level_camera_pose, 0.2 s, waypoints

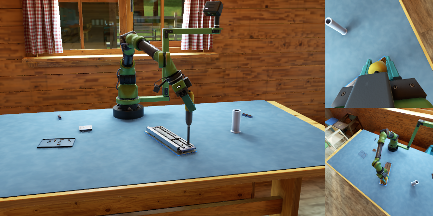R 117 383 1354, 50 87 0, 0 0 -100, 39. Camera 570, 0 28 96, 100 0 0
R529596589550587500500500400039

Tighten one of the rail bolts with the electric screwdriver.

R529597589550586500500500400001
